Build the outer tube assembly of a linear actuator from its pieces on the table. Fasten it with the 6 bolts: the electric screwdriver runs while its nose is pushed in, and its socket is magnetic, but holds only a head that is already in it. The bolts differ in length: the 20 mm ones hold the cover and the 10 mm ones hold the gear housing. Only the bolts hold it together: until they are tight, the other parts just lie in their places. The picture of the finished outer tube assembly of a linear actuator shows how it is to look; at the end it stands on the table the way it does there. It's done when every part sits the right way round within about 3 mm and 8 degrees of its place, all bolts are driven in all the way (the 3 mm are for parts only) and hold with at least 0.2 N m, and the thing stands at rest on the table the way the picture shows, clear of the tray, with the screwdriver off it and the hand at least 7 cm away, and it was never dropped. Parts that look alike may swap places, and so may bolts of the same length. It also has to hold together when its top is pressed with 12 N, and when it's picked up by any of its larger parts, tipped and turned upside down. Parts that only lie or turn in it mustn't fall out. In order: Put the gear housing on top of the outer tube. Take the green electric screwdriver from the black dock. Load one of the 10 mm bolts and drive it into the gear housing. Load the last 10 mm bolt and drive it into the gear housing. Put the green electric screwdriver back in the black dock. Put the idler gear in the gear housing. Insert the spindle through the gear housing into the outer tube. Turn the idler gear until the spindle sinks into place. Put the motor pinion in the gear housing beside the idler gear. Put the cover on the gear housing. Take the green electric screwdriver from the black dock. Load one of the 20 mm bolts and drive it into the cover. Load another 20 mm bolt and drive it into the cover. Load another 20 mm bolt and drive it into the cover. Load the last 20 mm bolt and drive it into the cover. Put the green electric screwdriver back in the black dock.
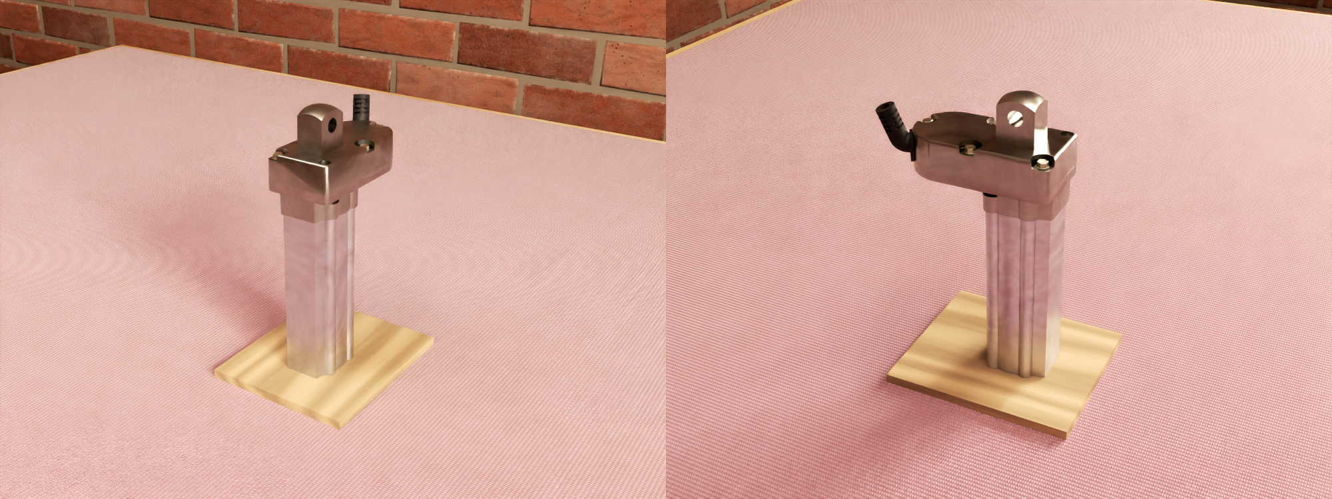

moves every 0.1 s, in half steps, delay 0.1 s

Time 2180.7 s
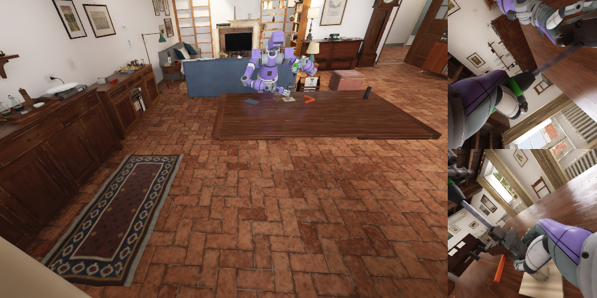C536 R662681738596525512512500401030t515524624i521569625m505569625r487569622e553665802 L667628720490513401599490489000t514460623i518453624m507460576r490461573e743652808

hold
hold
L502508499
hold
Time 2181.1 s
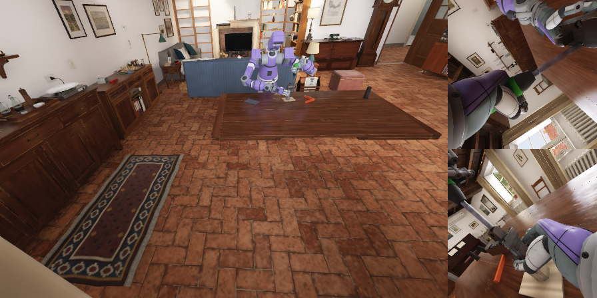C536 R662681738596525512512500401030t515524624i521569625m505569625r487569622e553665802 L667628720490513401599490489000t514460623i518453624m507460576r490461573e743652808

hold
hold
L499508498
hold
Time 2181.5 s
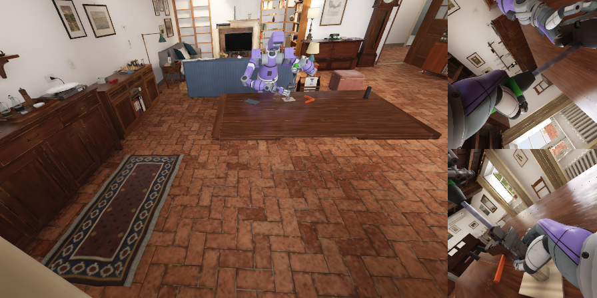C536 R662681738596525512512500401030t515524624i521569625m505569625r487569622e553665802 L668628720490513401599491489000t514460623i518453624m507460576r490461573e743652808

hold
hold
hold
L500508500
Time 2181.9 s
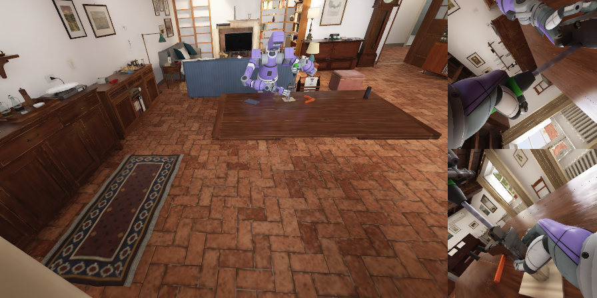C536 R662681738596525512512500401030t515524624i521569625m505569625r487569622e553665802 L668628720490513401599491489000t514460623i518453624m507460576r490461573e743652808

hold
L499508498
Rt499516496m499497499 L499508498t509475489
hold
